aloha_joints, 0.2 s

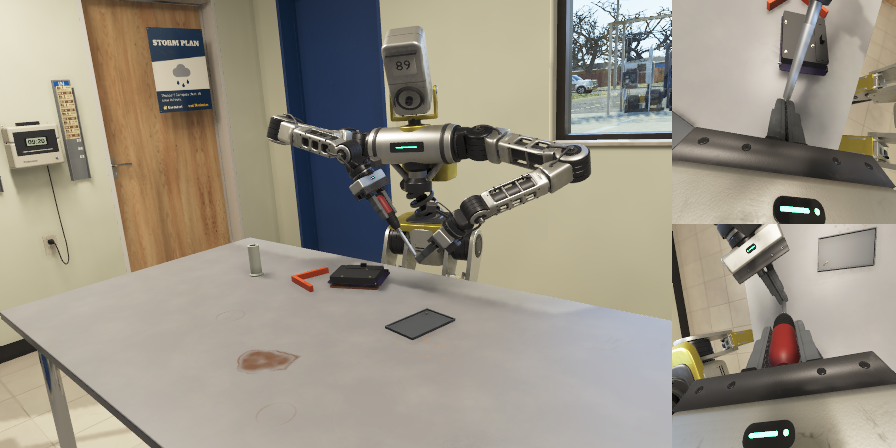R joints 110 27 -108 114 111 -44 1, 355 45 231, -4 53 -85, 98 -16 -14, 30. L joints 65 70 -92 120 111 -37 -58, 349 136 107, 6 -74 -67, -100 -8 0, 1. Torso joints 397. Base. Camera 1635 713 549, -81 -54 -23, -53 84 -9
[1.129, 1.229, -1.599, 2.096, 1.929, -0.646, -1.010, 0.01, 1.917, 0.466, -1.884, 1.998, 1.933, -0.769, 0.009, 0.28, 0.397, 0.000, 0.000, 0.000]

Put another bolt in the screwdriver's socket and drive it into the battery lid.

[1.129, 1.229, -1.599, 2.095, 1.928, -0.647, -1.008, 0.00, 1.877, 0.478, -1.839, 1.993, 1.908, -0.808, -0.227, 0.00, 0.397, 0.000, 0.000, 0.000]
